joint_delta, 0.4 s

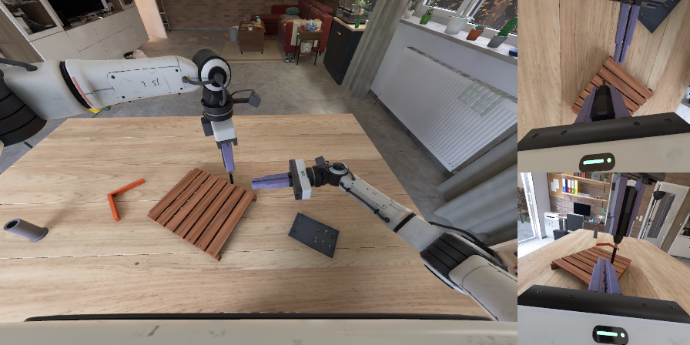R joints 37 29 -50 71 -49 63 -97, 481 10 128, -4 99 -14, 100 4 1, 4. L joints 97 22 -98 83 -83 86 -11, 509 90 195, 0 0 -100, -95 -32 0, 29. Torso joints 378. Base. Head 0 50. Camera 147 -1 582, 64 0 -77, 0 -100 0

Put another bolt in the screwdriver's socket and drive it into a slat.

R600595420650363618505505 L486532499391495507360471 B500500500
